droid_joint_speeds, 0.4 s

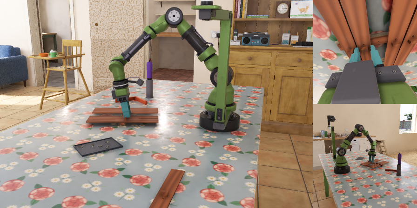R joints 0 37 19 99 -33 66 -14, 395 90 36, -16 -7 -98, 36 -93 0, 35. Camera -163 1224 426, 33 -90 -27, -94 -35 0

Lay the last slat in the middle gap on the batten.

[-0.12, -0.20, 0.15, 0.10, -0.15, 0.19, -0.38, 0.59]
